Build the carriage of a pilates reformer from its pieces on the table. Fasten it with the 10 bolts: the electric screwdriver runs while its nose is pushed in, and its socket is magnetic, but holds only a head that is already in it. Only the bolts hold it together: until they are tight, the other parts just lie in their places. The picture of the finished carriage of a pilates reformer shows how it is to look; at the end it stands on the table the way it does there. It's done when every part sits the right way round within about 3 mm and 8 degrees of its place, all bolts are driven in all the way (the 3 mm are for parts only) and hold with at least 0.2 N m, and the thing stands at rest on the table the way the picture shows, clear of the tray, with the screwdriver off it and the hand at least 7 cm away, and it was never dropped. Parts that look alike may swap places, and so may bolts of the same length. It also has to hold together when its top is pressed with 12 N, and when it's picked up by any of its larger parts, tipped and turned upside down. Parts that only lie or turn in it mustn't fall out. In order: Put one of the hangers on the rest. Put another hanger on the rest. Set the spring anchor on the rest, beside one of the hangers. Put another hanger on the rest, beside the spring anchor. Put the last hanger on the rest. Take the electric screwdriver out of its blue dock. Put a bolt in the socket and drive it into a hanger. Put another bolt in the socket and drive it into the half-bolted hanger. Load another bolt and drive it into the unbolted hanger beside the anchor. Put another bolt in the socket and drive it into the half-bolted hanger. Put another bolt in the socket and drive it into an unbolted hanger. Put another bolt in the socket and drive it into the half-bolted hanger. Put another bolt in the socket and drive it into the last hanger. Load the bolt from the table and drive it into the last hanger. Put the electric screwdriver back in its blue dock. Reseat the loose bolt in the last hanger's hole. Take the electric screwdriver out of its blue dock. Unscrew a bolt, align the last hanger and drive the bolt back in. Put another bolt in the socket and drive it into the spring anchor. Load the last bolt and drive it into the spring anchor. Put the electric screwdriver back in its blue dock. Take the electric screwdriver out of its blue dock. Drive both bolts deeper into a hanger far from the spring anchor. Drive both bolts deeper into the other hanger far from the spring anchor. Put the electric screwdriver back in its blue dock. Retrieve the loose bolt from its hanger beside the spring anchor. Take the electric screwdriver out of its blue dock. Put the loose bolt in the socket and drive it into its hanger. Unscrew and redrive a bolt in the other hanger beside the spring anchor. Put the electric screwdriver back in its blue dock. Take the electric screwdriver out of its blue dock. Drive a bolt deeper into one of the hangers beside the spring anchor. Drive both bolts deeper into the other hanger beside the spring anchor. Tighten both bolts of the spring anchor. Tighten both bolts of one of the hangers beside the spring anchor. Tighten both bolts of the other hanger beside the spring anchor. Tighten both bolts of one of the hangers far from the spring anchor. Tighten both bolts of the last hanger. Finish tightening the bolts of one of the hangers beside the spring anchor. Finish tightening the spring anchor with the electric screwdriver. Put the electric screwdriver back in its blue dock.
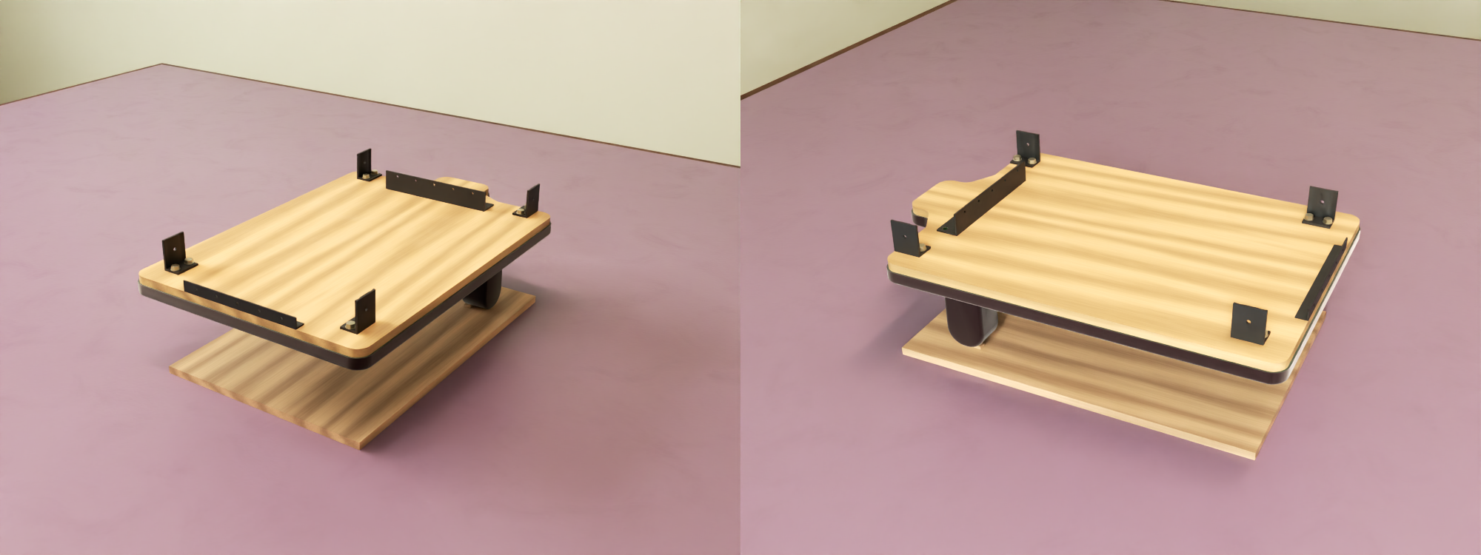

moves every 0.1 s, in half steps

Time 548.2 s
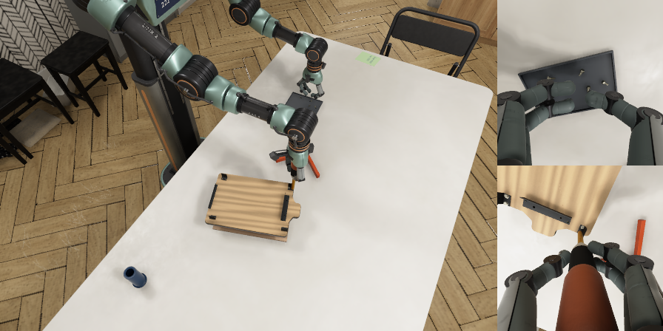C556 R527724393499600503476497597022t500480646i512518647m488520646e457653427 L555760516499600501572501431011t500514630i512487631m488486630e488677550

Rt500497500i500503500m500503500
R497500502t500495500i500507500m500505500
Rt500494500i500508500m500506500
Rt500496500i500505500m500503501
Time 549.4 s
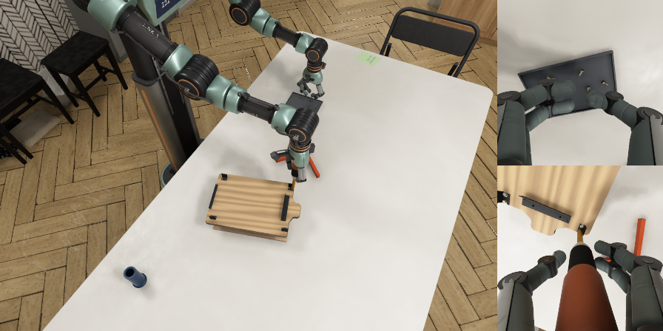C556 R528724393499600503476497597034t500474646i512525647m488525647e457652427 L555760516499600501572501431011t500514630i512487631m488486630e488677550

hold
Rt500505500i500495500m500495500
Rt500505500i500495500m500495500
Rt500505500i500495500m500495500
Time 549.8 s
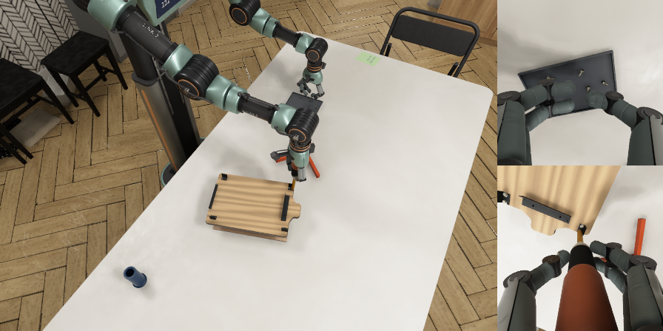C556 R528724393499600503476497597024t500479646i512520647m488520647e457652427 L555760516499600501572501431011t500514630i512487631m488486630e488677550

Rt500500499i500495500m500499500
Rt500510496i500493497m500492497
Rt500523489i500484493m500482492
Rt500534482i500476489m500474488
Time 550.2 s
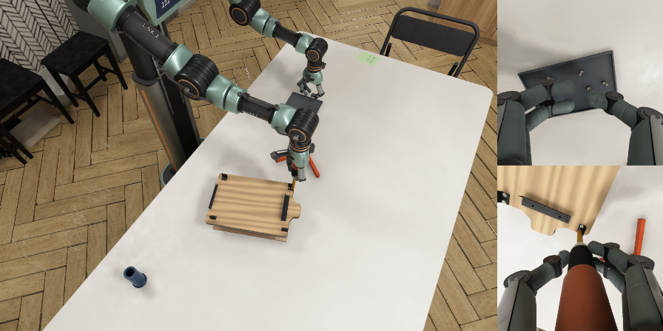C556 R528724393499600503476497597020t500481645i512517646m488518646e457652427 L555760516499600501572501431011t500514630i512487631m488486630e488677550

Rt500533482i500476489m500474488
hold
R498496501
hold
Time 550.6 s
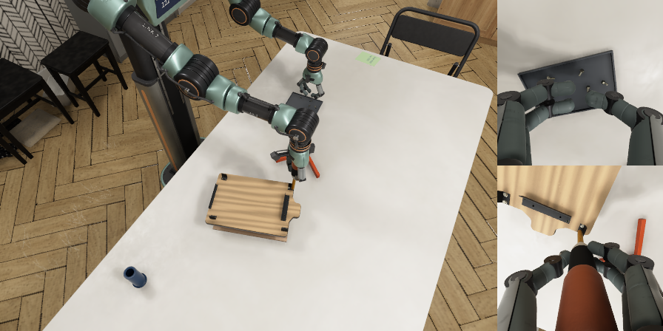C556 R528724393499600503476497597019t500482645i512517646m488518646e457652427 L555760516499600501572501431011t500514630i512487631m488486630e488677550

hold
hold
hold
hold
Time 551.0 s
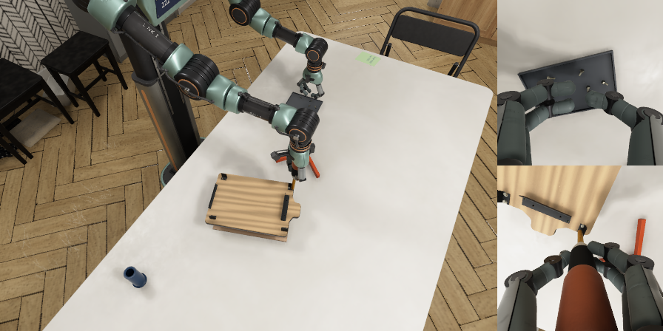C556 R528724393498600503476497597019t500482645i512517646m488518646e458652427 L555760516499600501572501431011t500514630i512487631m488486630e488677550

hold
R498496501
R496494501
Ri500476489
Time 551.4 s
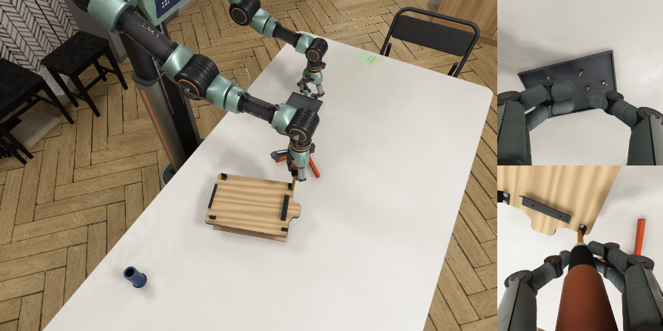C556 R528724393498600503476497597019t500482645i512517646m488518646e457652427 L555761516499600501572501431011t500514630i512487631m488486630e488677550

R497494500
R498492501
hold
R498492501
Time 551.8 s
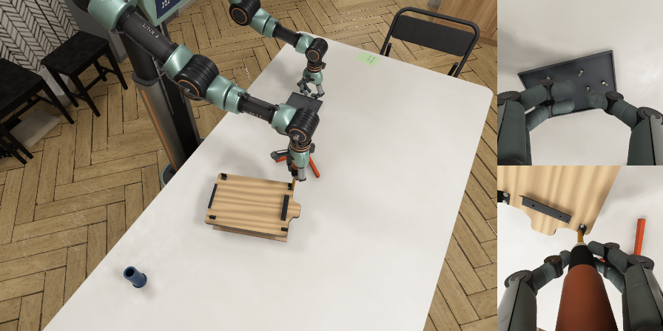C556 R528724393498600503476496597019t500482645i512517646m488518646e457652427 L555761516499600501572501431011t500514630i512487631m488486630e488677550

R498490501
R497488502
R497486502
R494488502
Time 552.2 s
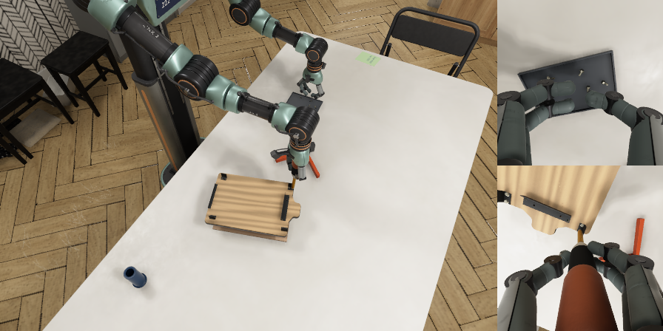C556 R528722393499600503476497597019t500482645i512517646m488518646e457653427 L555760516499600501572501431011t500514630i512487631m488486630e487677550

R496490501
R496492501
R496492501
R498490501
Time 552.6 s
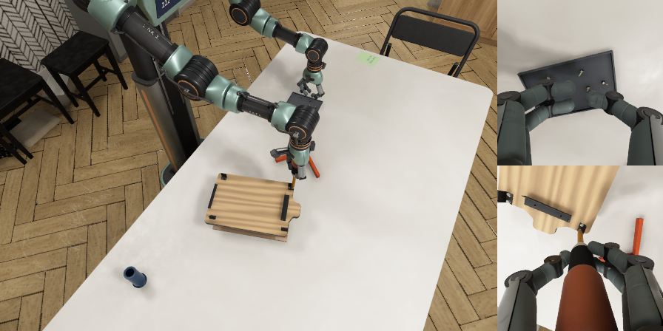C556 R527721393499600503476497597019t500482645i512517646m488518646e457653427 L555761516499600501572501431011t500514630i512487631m488486630e488677550

R497490502
R497490502
hold
hold
hold
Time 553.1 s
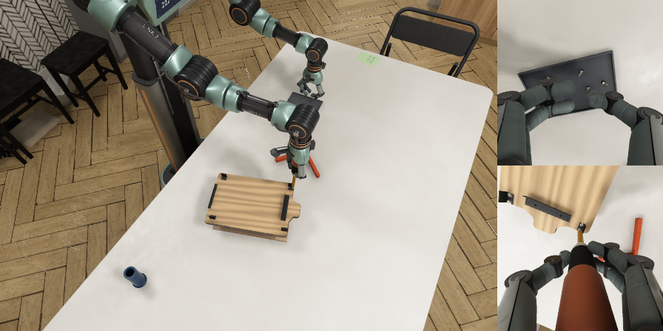C556 R527720393499600503476497597019t500482645i512517646m488518646e457653427 L555761516499600501572501431011t500514630i512487631m488486630e488677550

hold
R497494500
R496486501
R496478501
R497472502
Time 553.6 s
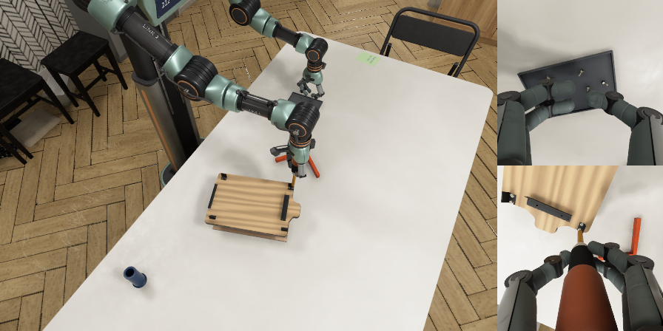C556 R527718393499600503476497597019t500482645i512517646m488518646e456654427 L555761516499600501572501431011t500514630i512487631m488486630e488677550

R498468501
R497476502
hold
hold
R497496500
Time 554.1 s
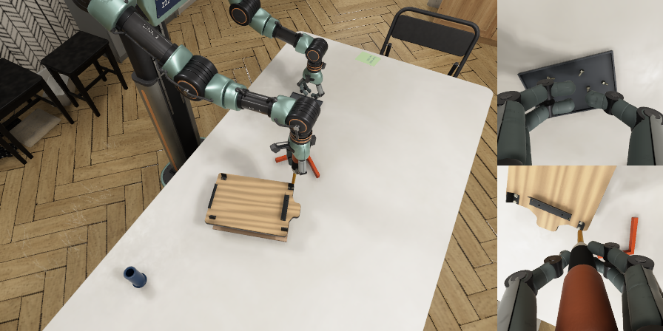C556 R527715393499600503476497597019t500482645i512517646m488518646e456654428 L555761516499600501572501431011t500514630i512487631m488486630e488677550

hold
hold
hold
hold
hold
hold
hold
hold
hold
hold
hold
hold
hold
hold
Rt500531483
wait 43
Ri500475488
hold
hold
L498504501
L498514504
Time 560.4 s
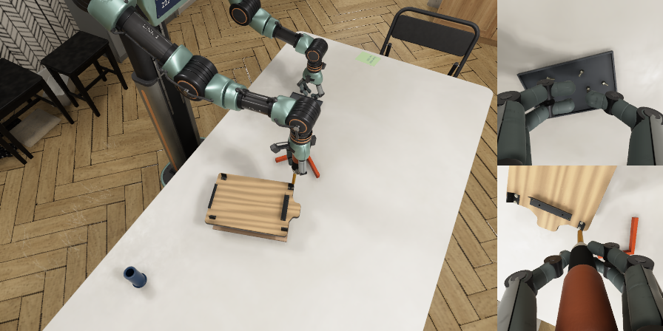C556 R527715393499600503476497597019t500482645i512517646m488518646e456654428 L555761516499600501572501431011t500514630i512487631m488486630e488677550

L501528504500502500500
L501538504
L501540504500502497500
L500532503
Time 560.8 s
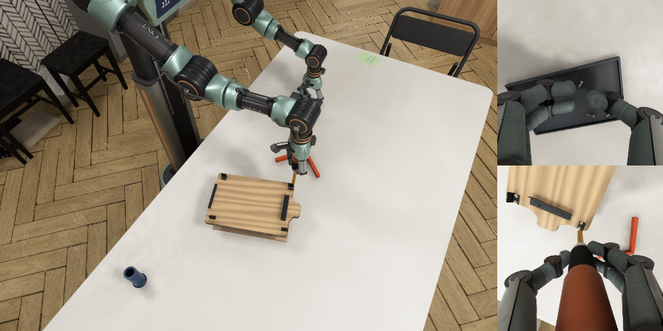C556 R527715393499600503476497597019t500482645i512517646m488518646e456654428 L556769517499600501571501430011t500514630i512487631m488486630e491676548

L497522502
L498514501
L498510501
hold
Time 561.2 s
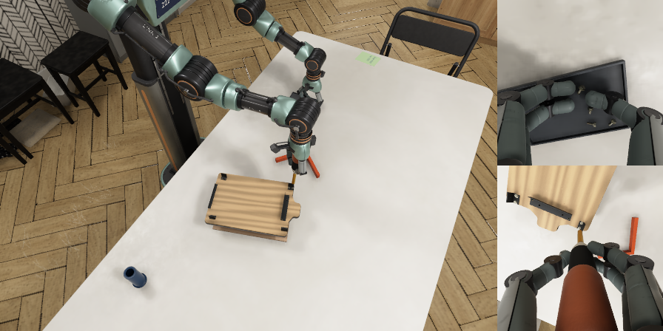C556 R527715393499600503476497597019t500482645i512517646m488518646e456654428 L556772517500600501571501430011t500514629i512487631m488486630e492675546

L496500501
L497500502t500495500i500504500m500504500
Lt500494500i500505500
L497500502m500504500
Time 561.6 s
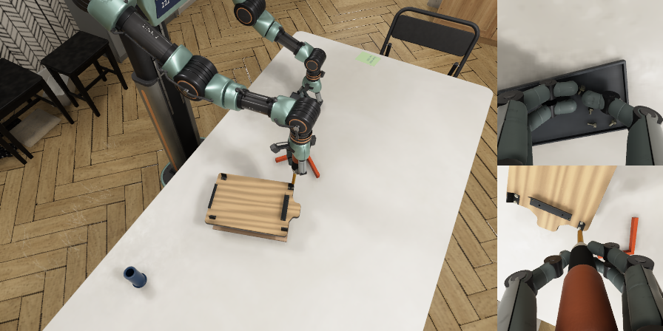C556 R527715393499600503476497597019t500482645i512517646m488518646e456654428 L556773517500600501571501430003t500510629i512490630m488489630e492675546

Lt500496500i500505500m500504500
Lt500497500i500505500m500504500
Lt500497500m500504500
Lt500501500i500500501m500499500
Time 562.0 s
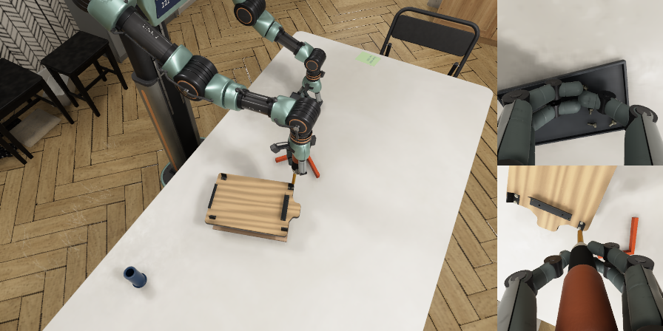C556 R527715393499600503476497597019t500482645i512517646m488518646e456654428 L556773517500600501571501430000t500506629i512495630m488494630e492675546

Lt500499500i500501500m500501500
Lt500498498i500502499m500502499
L497496502t500497498
L498492501i500502499
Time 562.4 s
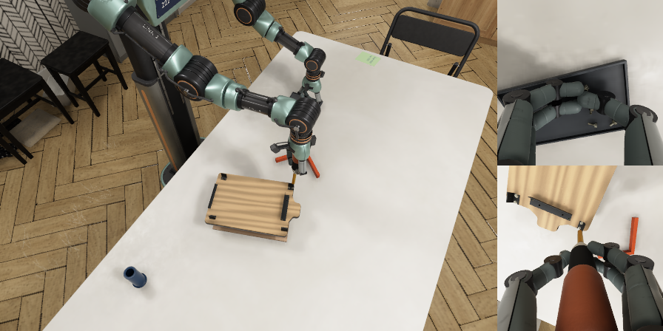C556 R527715393499600503476497597019t500482645i512517646m488518646e456654428 L556772517500600501571501430000t500506628i512496630m488495629e492675547

L498484501t500499500m500501500
L496480501
L496472501
L498466501t500498499
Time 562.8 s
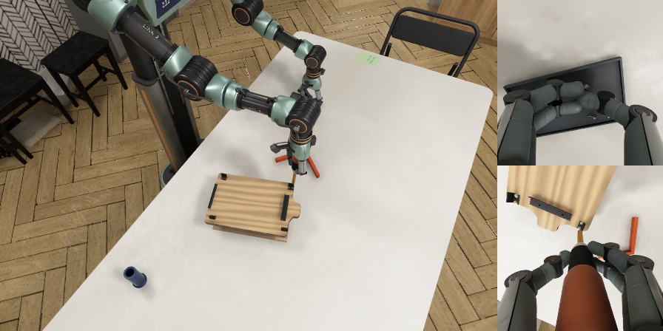C556 R527715393499600503476497597019t500482645i512517646m488518646e456654428 L556768517500600501571501430000t500506628i512496630m488495630e490676548

L498466501
L498468501
hold
L498492501
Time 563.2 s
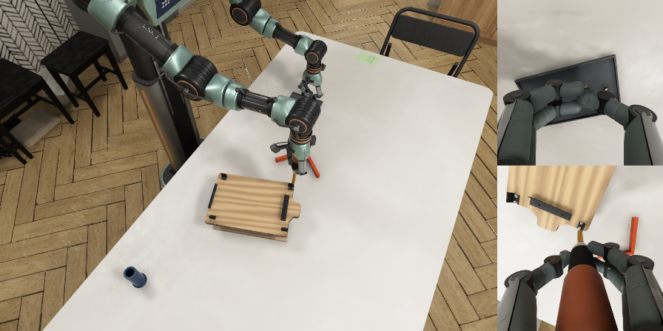C556 R527715393499600503476497597019t500482645i512517646m488518646e456654428 L556764517500600501571501430000t500505628i512496630m488495630e488677550

hold
hold
hold
hold
hold
hold
Rm500473487
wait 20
Rt500531484
hold
hold
hold
hold
hold
hold
hold
R497492502 L496498495498504501500
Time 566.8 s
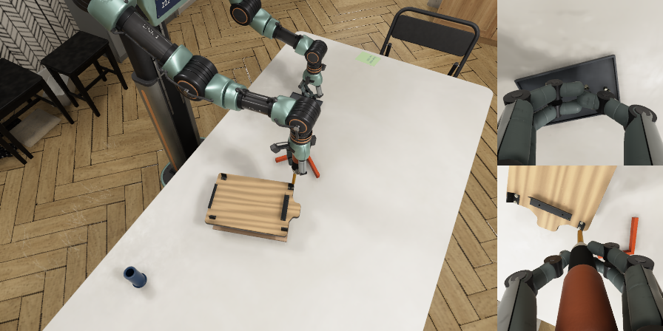C556 R527715393499600503476497597019t500482645i512517646m488518646e456654428 L556763517500600501571501430000t500505628i512496630m488495630e488677550

R497484502 L494498485495510504500
R495476504502506499500 L488496467489522506500
R495468506505512494500 L479492448484536509500
R491464514512522489500 L472486429478550511500
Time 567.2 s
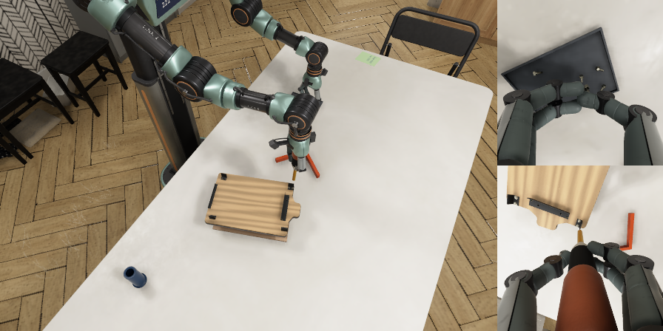C556 R527710394502600506481495598019t500482645i512517646m488518646e455655428 L553763509494600493556498417000t500505628i512496630m488495630e489676548

R485464523518532484500 L471480414473560510500
R477464532524540482500 L470478405467564509500
R471462541529544479500 L467474405465566506500
R468460548532544479500 L465470409464564505500i500502499m500501499
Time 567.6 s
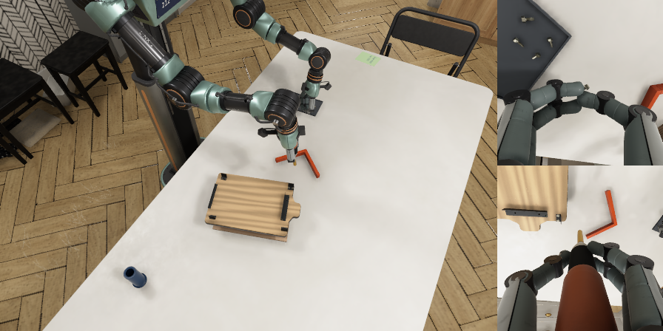C556 R523703401519596520508479597019t500482645i512517646m488518646e446663429 L547759489481595477515479403000t500505628i512496630m488495630e492674541

R460456554534542482500 L468464409461564501500t500498499m500502499
R453452557534534485500 L469460411459562498500t500497498i500503499
R450454560532528489500 L467460415456560495500
R457464556527522493500 L465456416455558493500m500502499
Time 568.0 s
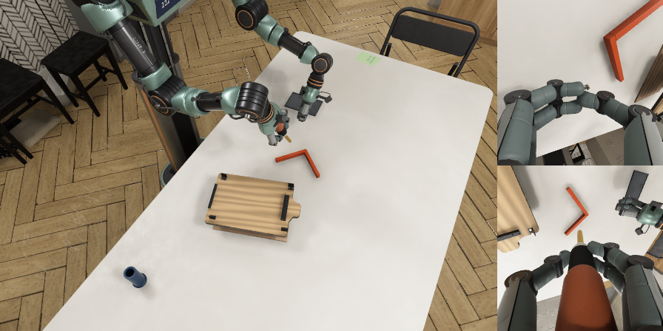C556 R515694413535588534527456586019t500482645i512517646m488518646e432672432 L540751470468586461474452416000t500505628i512496630m488495629e494672533

R470478550521514495500 L468450417456556490500t500496498
R486496538515508497500 L468446419453554487500
R496512528509504498500 L467444418449554485500i500503498m500502499
R504518519504502499500 L464444425449552485500
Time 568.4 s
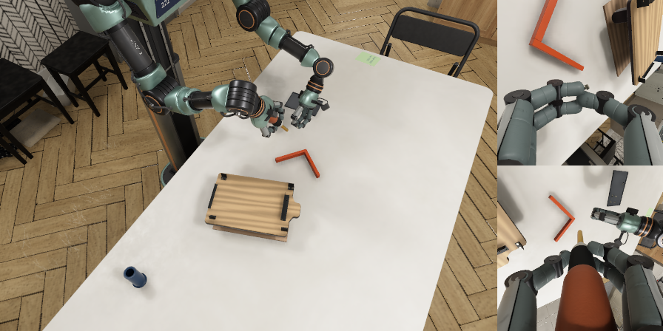C556 R512694420539583539531448580019t500482645i512517646m488518646e426675435 L533740452458574448442434452000t500505629i512496630m488496629e496668527

R504514512 L467436425448550484500i500504498
R503506508 L469438431450546482500
L470442440453540483500
L477454455462530486500
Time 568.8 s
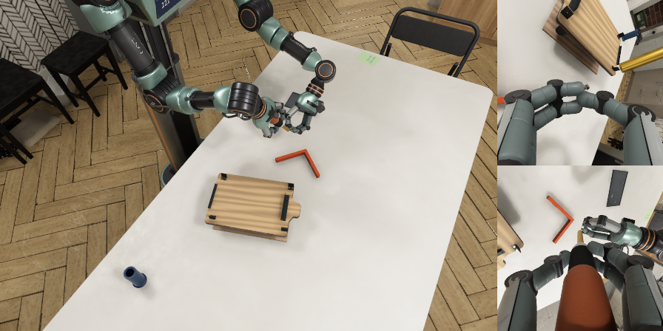C556 R513696422539583540531448580019t500482645i512517646m488518646e426676437 L527728438448561440426433496000t500505629i512496630m488496629e498664520

L483468470473520490500
L489482486484510495500
hold
hold
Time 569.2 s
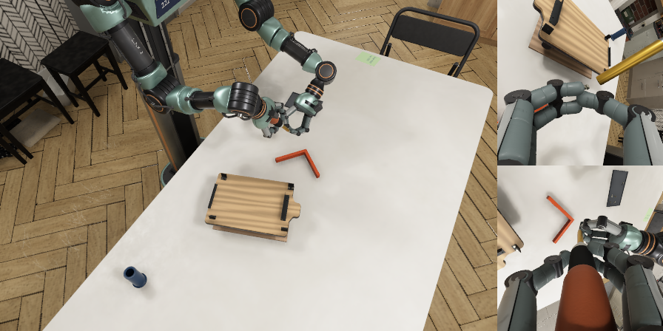C556 R513696422539583540531448580019t500482645i512517646m488518646e426676437 L525725435446556437424436508000t500505629i512496630m488496629e499663518

hold
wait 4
L497498502500502500500
hold
L498496501
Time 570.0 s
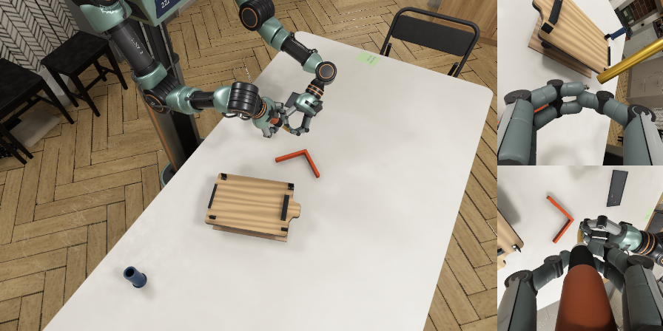C556 R513696422539583539531448580019t500482645i512517646m488518646e426676437 L525725435445556438424435508000t500505629i512496630m488496629e499662518

hold
hold
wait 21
R501500504
R505504506
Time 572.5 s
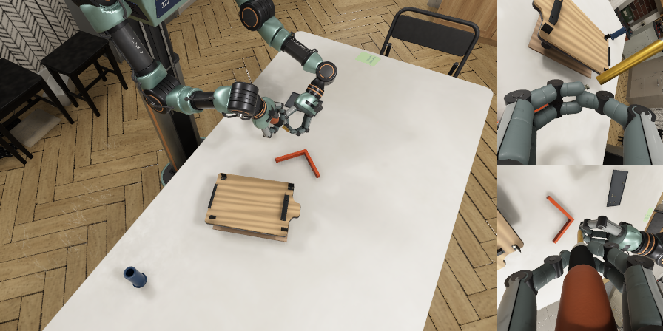C556 R513696422539583539531448580019t500482645i512517646m488518646e426676437 L525725435445556438424436508000t500505629i512496630m488496629e499662518

R505506506
R502506506 L498496504
R501502504
R501500504
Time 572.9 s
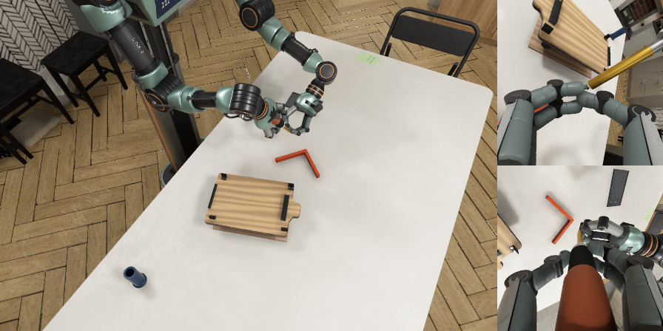C556 R515698423539583540531448580019t500482645i512517646m488518646e427676439 L525725435445556438424436508000t500505629i512496630m488496629e499662518

R501500504
R499502506
R499502506
R501502504 Lm500503499
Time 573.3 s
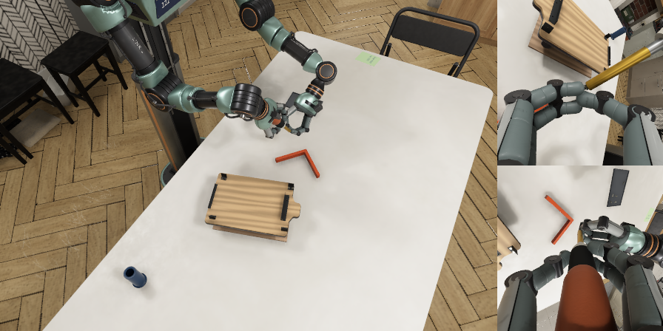C556 R515699423539583539531448580019t500482645i512516646m488518646e427676439 L525725435445556438424435508000t500504629i512496630m488496629e499662518

R501502504
R500500503498494497500
R500500503487468485500
R500500503475440473500 Lm500502499
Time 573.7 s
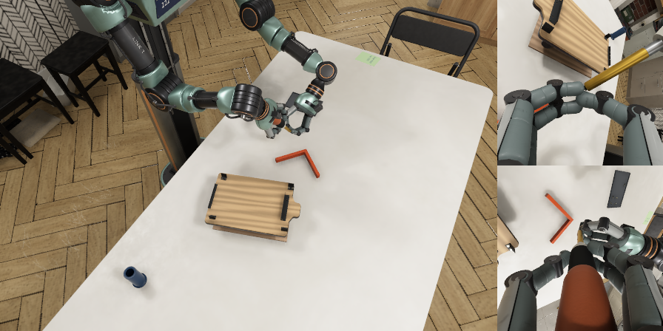C556 R515699423539583540522450584019t500482645i512516646m488518646e427676439 L525725435445556438424435508000t500504628i512496630m488496629e499662518

R500500503469428468500
R500500503473436470500
R500500503492484493500
R498500504515538517500
